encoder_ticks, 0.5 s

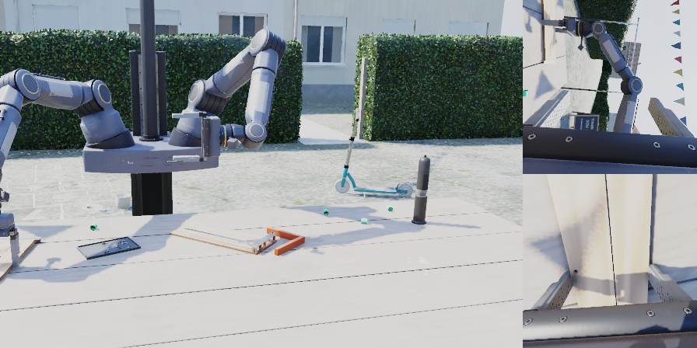R joints 26 72 3 49 -27 54 -2, 593 -420 16, -1 0 -100, 16 99 0, 103. L joints 20 49 8 100 65 74 -57, 472 53 300, 2 -100 0, 0 0 100, 110. Torso joints 585. Base. Camera 1903 -68 538, -94 24 -23, 24 97 2
2347,2863,2082,2607,1744,2665,2028,103,2270,2608,2143,3185,2785,2894,1396,110,585,0,0,2048

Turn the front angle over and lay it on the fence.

2343,2782,2111,2664,1775,2708,2013,90,2270,2607,2143,3186,2786,2894,1396,110,585,0,0,2048
